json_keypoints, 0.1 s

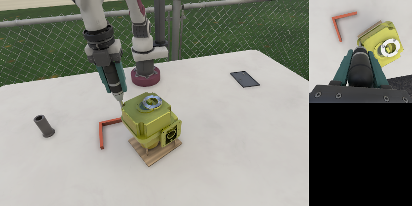R 432 -153 264, -3 7 -100, 25 97 6, 36. Camera 866 -125 561, -74 15 -65, 22 97 -4
{"arm": {"points": [435.1, -161.4, 383.3, 425.0, -179.5, 261.9, 438.8, -125.6, 265.5]}}

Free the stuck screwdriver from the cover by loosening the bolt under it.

{"arm": {"points": [434.8, -162.0, 383.2, 425.7, -173.5, 261.9, 437.1, -129.3, 265.5]}}
